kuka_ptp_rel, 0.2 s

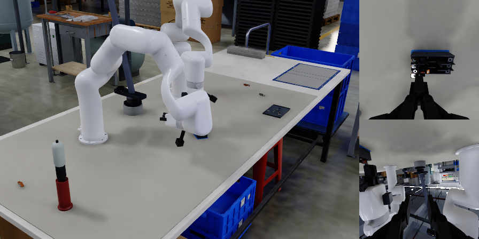R joints 19 39 -25 97 37 121 18, 395 -209 156, -84 46 -27, -50 -86 9, 33. L joints 38 12 9 129 -2 39 101, 373 -9 76, -2 -1 -100, 79 -61 -1, 0. Camera 1234 -1352 788, -52 75 -41, 82 58 2

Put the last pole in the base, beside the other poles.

L: PTP_REL {A1 0.12, A2 0.52, A3 -0.01, A4 0.07, A5 -0.15, A6 -0.58, A7 0.22}
L: GRIP(0.1)
